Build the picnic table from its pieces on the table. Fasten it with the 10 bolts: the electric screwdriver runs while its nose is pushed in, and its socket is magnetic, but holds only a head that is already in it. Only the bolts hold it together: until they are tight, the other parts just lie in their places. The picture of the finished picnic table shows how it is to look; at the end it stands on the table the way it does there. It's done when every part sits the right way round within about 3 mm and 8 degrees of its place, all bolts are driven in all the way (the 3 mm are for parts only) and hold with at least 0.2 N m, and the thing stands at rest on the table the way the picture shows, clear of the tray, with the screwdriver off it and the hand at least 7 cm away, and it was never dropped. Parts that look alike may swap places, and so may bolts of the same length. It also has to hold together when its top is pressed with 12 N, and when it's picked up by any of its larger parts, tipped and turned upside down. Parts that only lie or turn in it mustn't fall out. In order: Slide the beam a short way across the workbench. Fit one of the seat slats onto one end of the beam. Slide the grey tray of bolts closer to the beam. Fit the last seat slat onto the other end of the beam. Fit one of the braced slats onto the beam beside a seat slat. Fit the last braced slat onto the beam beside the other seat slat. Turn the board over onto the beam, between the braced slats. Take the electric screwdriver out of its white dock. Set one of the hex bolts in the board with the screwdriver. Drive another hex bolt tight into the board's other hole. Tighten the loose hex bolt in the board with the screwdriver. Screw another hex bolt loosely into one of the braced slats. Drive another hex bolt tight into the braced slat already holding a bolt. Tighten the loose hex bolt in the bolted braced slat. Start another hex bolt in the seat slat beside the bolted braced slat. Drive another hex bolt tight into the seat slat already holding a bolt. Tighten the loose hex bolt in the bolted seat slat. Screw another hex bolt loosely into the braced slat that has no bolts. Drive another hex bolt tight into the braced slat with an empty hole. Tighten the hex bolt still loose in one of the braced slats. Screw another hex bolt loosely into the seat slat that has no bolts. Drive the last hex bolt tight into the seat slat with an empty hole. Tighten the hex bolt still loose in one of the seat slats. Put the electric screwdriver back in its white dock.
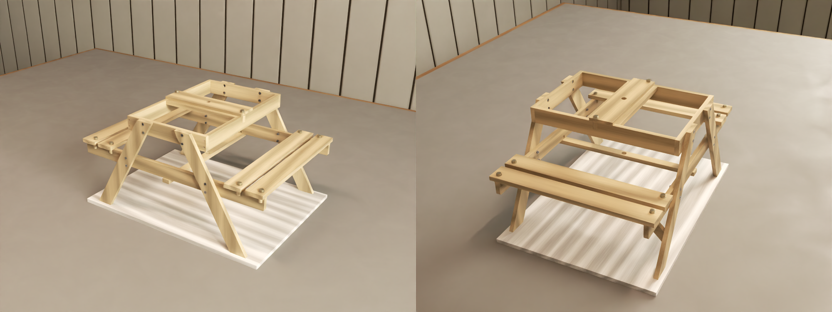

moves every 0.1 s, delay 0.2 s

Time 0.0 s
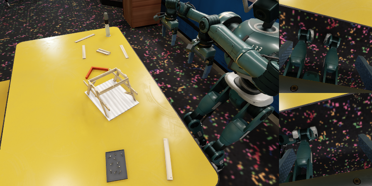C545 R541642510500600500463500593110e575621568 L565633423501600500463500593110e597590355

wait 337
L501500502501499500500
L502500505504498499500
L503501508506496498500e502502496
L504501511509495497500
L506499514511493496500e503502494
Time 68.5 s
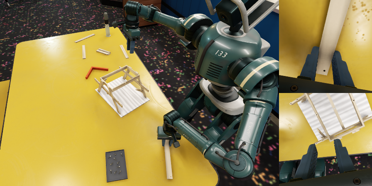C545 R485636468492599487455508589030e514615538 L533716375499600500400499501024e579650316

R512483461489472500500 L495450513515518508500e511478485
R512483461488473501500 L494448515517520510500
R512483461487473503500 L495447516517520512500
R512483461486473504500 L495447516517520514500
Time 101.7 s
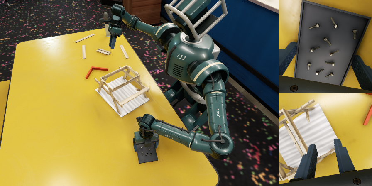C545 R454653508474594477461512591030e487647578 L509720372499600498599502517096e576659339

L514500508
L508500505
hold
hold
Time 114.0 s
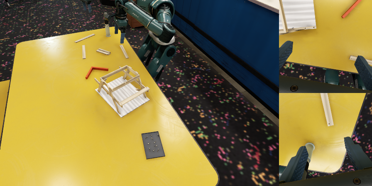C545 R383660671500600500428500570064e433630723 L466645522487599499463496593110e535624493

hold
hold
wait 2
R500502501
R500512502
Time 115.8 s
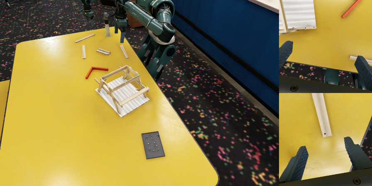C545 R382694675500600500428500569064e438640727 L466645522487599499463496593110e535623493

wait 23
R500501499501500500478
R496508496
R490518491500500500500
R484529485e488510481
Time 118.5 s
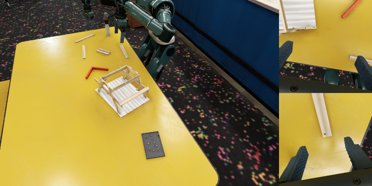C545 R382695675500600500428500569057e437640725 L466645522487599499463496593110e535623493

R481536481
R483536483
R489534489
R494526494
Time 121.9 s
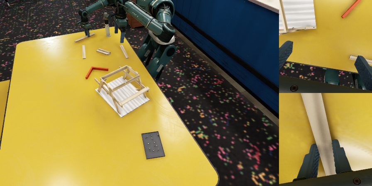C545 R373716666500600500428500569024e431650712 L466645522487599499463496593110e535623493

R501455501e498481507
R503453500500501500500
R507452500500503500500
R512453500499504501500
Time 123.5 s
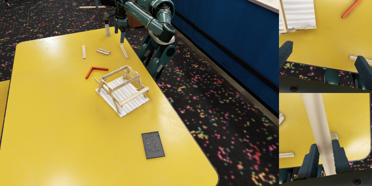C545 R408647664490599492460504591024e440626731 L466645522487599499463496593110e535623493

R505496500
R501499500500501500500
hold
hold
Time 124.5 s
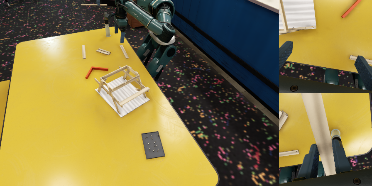C545 R411644663490599491463505593024e441626729 L466645521487599499463496593110e535623491

B500530500
B500530500
B500528500
B499524500
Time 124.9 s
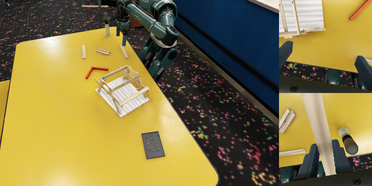C545 R415644654490599491463505593024e444626720 L470645511487599499463496593110e539623482

B499518500
B500510500
hold
hold
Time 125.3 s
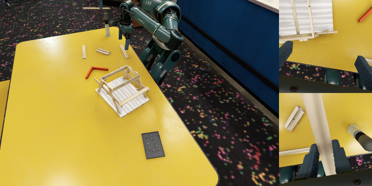C545 R419644643490599491463504593024e448626710 L474645501487599499463495593110e543623472

hold
hold
hold
hold
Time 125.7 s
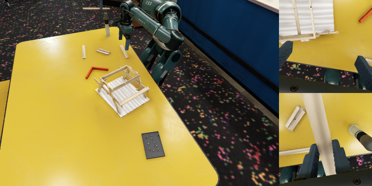C545 R419644643490599491463505593024e448626710 L474645501487599499463496593110e543623472

hold
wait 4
R502500496498500499500 L500500503502500501460
R507500485492499496500 L498500513509501502460
R512499472485499493500 L496499525516501504460
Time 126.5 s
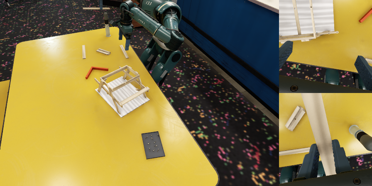C545 R419644643490599491463505593024e448626710 L474645501486599500463495593110e543623472

R515498459478499490500 L495499536523501507462
R518496451473498488500 L495497543528502508500
R520495447471498487500 L495496545530502509500
R520494447471498487500 L495495545530502509500
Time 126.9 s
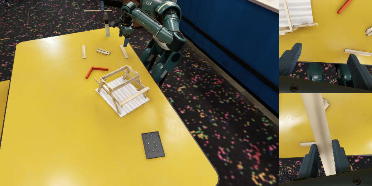C545 R425644626504592461464538585024e448629709 L472645516478592531467463587071e547626472

R520494447471498487500 L495494545531502509500
R519493447471498487500e498517496 L495493544531503509500
R519493449470498487500 L494492543530502510500e512505501
R519492451470498487500 L494492543530502510500
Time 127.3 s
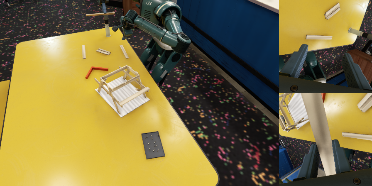C545 R434642604522566428473575560024e447635707 L470642535469566568478425562060e554629472

R518491452471498487500 L495491542530502509500
R517491454472498488500 L495492539529502509500
R515492460476499489500 L495493533525501508500
R512494469481500491500 L497494526520501506500e490526503
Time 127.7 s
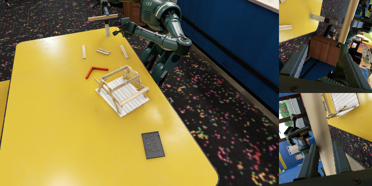C545 R441639585533530411487595527024e445645703 L468639551465531588490405530060e555632472

R509496479486500494500 L499495518515501505500
R506498487491500497500 L500497511509500503500
L500499505504500501500
hold
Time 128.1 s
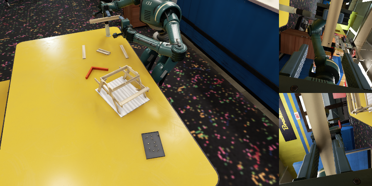C545 R446637573536501407499600501024e445660692 L466637561464502593499400502060e551642474

R500500500500500500500
hold
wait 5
L499500501500500500482
L493500507e489511502
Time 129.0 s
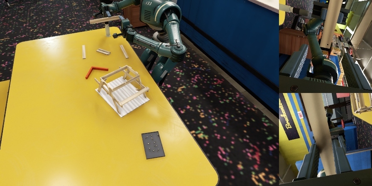C545 R446637573536500407499600500024e445661692 L466637562465501594499400501060e551643474

L484500514
L479499521501501500500e466523508
L477498525
L482499523
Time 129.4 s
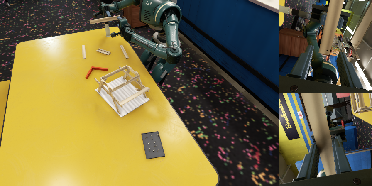C545 R446637573536500407499600500024e445661692 L462637566465501594499400501042e546647474

L490500519
L495500513
L497500509
L498500504
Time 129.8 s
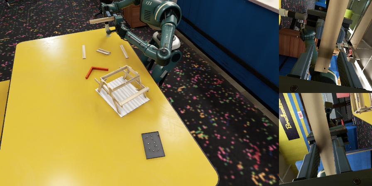C545 R446637573536500407499600500024e445661692 L455636575466500594499400500042e532652478

hold
L500500500
L500500500500500500460
L500500500500500500460
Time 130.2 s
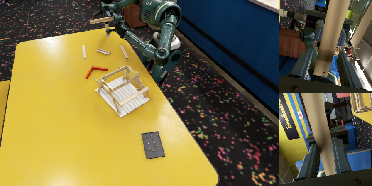C545 R446637573536500407499600500024e445661692 L454636576465500594499400500042e530652478

L500500500500500500460
hold
hold
hold
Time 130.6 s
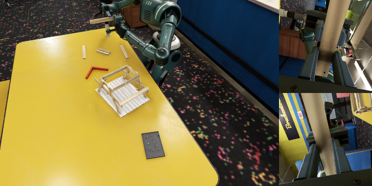C545 R446637573536500407499600500024e445661692 L454636576465500594499400500024e530652478

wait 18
R500500500500500500518
hold
hold
hold
hold
hold
R499500504 L501500497
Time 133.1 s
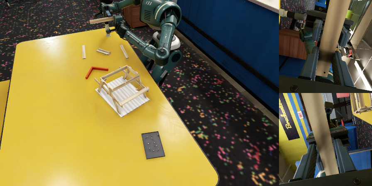C545 R446637573536500407499600500041e445661692 L454637576465500594499400500024e530652478

R495500515 L505501486499500499500
R491501527501500501500 L508505474495500497500
R488503537506500503500 L507515465487500492500
R485505542513500506500 L503525461479500488500
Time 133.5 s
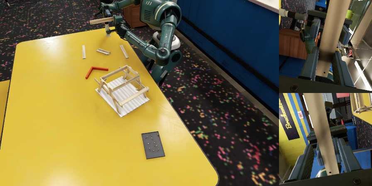C545 R445637575536500407499600500042e447660694 L455637574465501594499400501024e532652477

R484507542521501509500 L501530460475499485500
R484509540527501512500 L500532458473498484500
R483510540529502513500 L500534456472497484500
R482510541529502513500 L501534456472496484500
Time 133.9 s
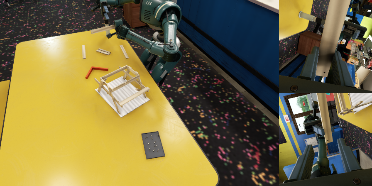C545 R438639595533526409489597523042e451646709 L457648556468537587479407531024e541638473

R482509542529502513500 L502533457472496485500
R483509543530502513500 L501531457471496486500
R483509543530502513500 L500530456471496486500
R482508543529502513500 L500530456471495486500
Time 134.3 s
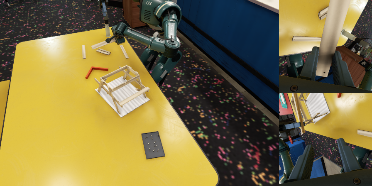C545 R431643613521567429472574561042e451636712 L458662536477575562457435563024e538633472

R482507543529502513500 L501529456471494487500
R483506541528502513500 L501527458472495489500
R486506536525501511500 L501524463475496491500e484495503
R490505529520501509500e497492498 L501521472481497493500
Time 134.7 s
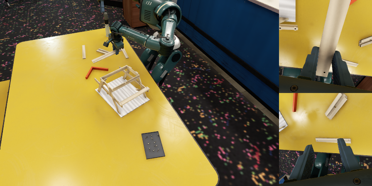C545 R424645629506591459465540584042e450632711 L459673519490595529443471577024e532632473

R493503520514500507500 L501517484489498496500
R496500512509500504500e500493500 L501513494495499498500
hold
hold
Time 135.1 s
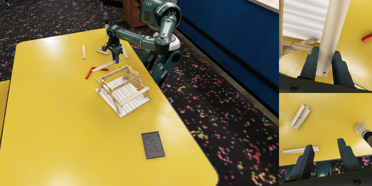C545 R419647642490599489463507593042e449628710 L460682507500600500437500578024e527631474

R500501500 L500501500
hold
L500500500
hold
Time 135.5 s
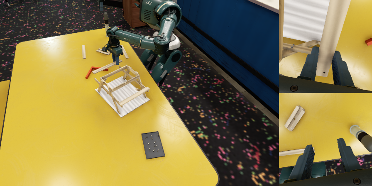C545 R419647643490599491463505593042e449627710 L460684507501600499437501578024e527631474

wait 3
L499505500
L498515499
L498521499
L499521500
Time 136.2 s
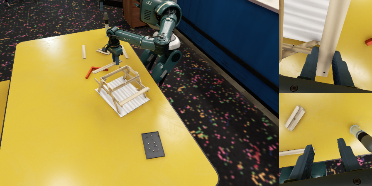C545 R419647643490599491463505593042e449627710 L459685507501600500437501578024e527632474

L500517500
L500512499
L500508499
L500505500
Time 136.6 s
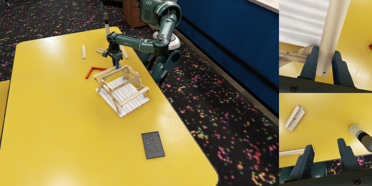C545 R419647643490599491463505593042e449627710 L459693506501600500437501578024e527634475

L501504501
L501502501501500500500
hold
hold
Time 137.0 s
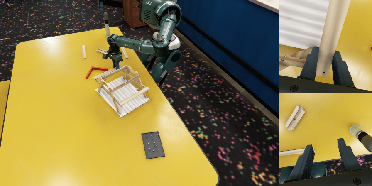C545 R419647643490599491463505593042e449627710 L459696506501600500437501578024e527635475

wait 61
L500501500
L500502500500500500515
L500501500500500500507
hold
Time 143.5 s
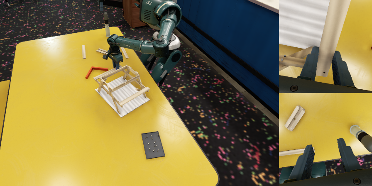C545 R419647643490599491463505593042e449627710 L459696506501600500437500578024e527636475

hold
hold
L500495499
L500487499
L500476504500503500500
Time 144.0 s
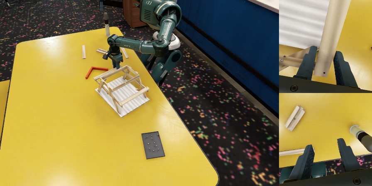C545 R419647643490599491463505593042e449627710 L459695506501600500437500578031e527635475

L500469510500507500533
L503477522500516500500
L506493533499525500500
L508505540499529500500
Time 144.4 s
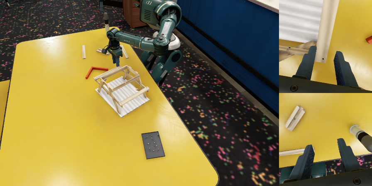C545 R419647643490599491463505593042e449627710 L460685511500600500447500585041e525632475

L508510542500531500500
L508511541500531500500
L508511540500531500500e479504509
L508510540500531500500
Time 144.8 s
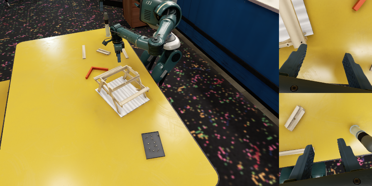C545 R419647643490599491463505593042e449627710 L463688528500600499490501599064e518635478

L508508541500531500500
L508508541500530500500
L507508540500530499500
L507509540501531499500
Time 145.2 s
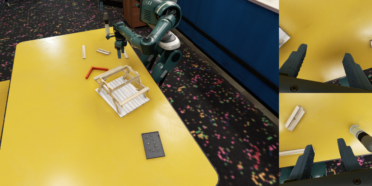C545 R419647643490599491463505593042e448628710 L466692546499600498536502593064e507638483

L508510541501531500500
L509510541500530500500e472505525
L509509540500530500500
L507508536500527500500
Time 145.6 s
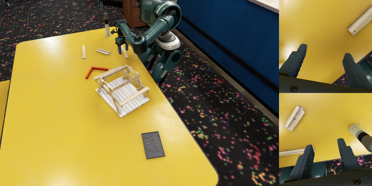C545 R419647643490599491463505593042e448627710 L469696563500600499574501567064e494641493

L506507530500522500500
L504505522501516500500
L502504515501511500500
L501502508500507500500
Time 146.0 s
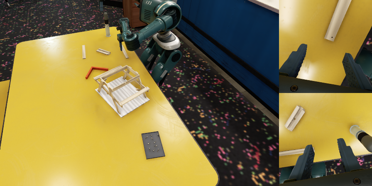C545 R419647643490599491463505593042e449627710 L471699577499600499592501538064e486643504

hold
hold
L500500500
hold
